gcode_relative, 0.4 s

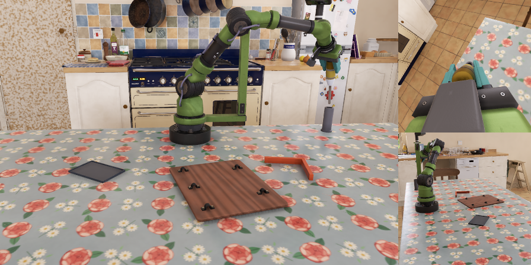R -16 576 283, -51 52 -68, 77 63 -10, 41. Camera 1259 -83 433, -95 9 -31, 9 100 1

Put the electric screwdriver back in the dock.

G91 G1 X-9.7 Y11.6 Z-27.0 A-2.1 B-2.1 C0.1 S1.4
